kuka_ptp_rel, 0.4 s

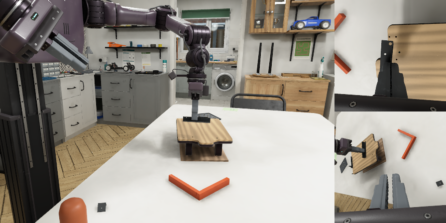R joints 101 84 -97 125 -45 22 -48, 457 -169 370, 30 71 -64, 29 -71 -64, 6. L joints 90 55 -107 93 -65 4 151, 509 268 164, 6 -16 -99, -38 91 -17, 0. Torso joints 795. Base. Camera 859 -492 395, -51 83 -25, 85 52 1

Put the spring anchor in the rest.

R: PTP_REL {A1 -0.15, A2 0.14, A3 -0.21, A4 0.13, A5 0.23, A6 -0.17, A7 -0.20}
R: GRIP(8.1)
L: PTP_REL {A1 -3.25, A2 -5.52, A3 -3.22, A4 -9.99, A5 -1.30, A6 -2.47, A7 2.43}
SET_torso({t1 2.0})
